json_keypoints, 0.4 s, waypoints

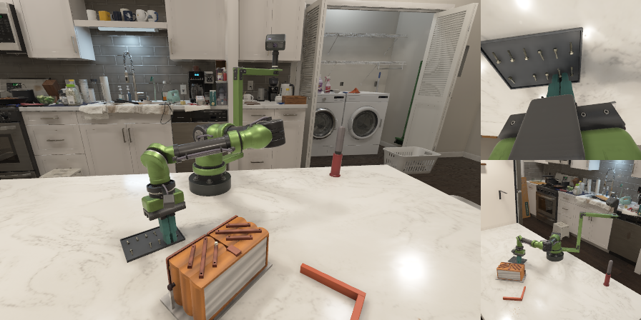R 163 -310 18, 14 -3 -99, 21 98 0, 6. Camera 634 -599 417, -59 74 -33, 78 62 0
{"arm": {"points": [146.4, -306.2, 136.3, 159.9, -322.8, 17.6, 165.5, -297.4, 17.5]}}

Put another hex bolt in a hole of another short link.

{"arm": {"points": [144.3, -304.7, 163.4, 163.4, -318.6, 45.3, 167.4, -299.1, 45.4]}}
